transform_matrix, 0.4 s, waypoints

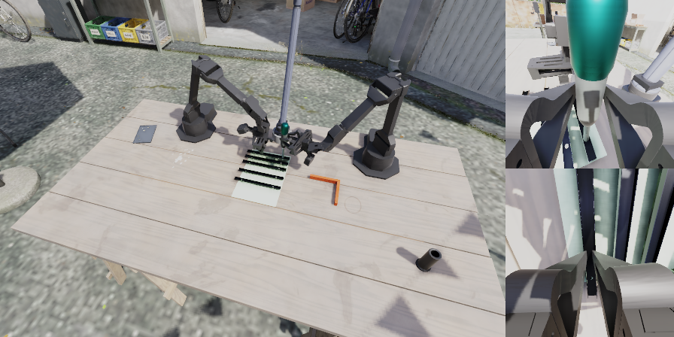R 159 -66 792, 0 0 -100, 100 0 0, 7. L 159 39 899, -35 -90 -26, -93 36 0, 29. Camera 1066 196 1683, -64 -22 -73, -29 96 -3
right matrix: -0.001 1.000 -0.001 0.159 1.000 0.001 -0.002 -0.066 -0.002 -0.001 -1.000 0.792; gripper: 0.007
left matrix: -0.093 -0.933 -0.349 0.159 -0.243 0.361 -0.900 0.039 0.966 0.001 -0.260 0.899; gripper: 0.029

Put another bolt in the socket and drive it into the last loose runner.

right matrix: -0.001 1.000 0.000 0.159 1.000 0.001 -0.001 -0.066 -0.001 0.000 -1.000 0.792
left matrix: -0.089 -0.940 -0.329 0.158 -0.244 0.341 -0.908 0.039 0.966 -0.001 -0.260 0.901; gripper: 0.019
